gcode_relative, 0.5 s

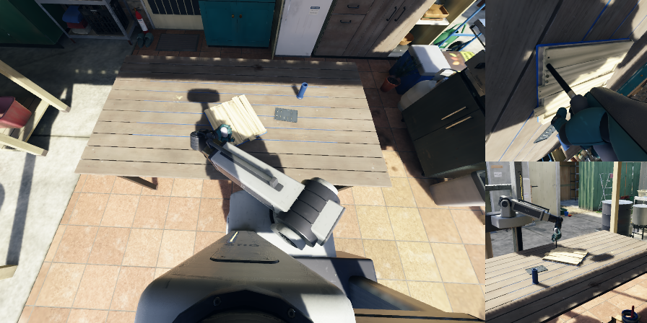R 451 220 123, 14 -96 -24, 76 26 -59, 0, tips 37 65 102, 19 31 73, 5 29 74, -9 26 68, -19 28 65. Base. Camera 6 175 884, 36 1 -93, 3 -100 0

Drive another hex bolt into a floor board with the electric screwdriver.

G91 G1 X0.0 Y0.0 Z0.0 A0.0 B0.3 C0.1 S0.0
M100 (index) -0.1 -0.2 1.0
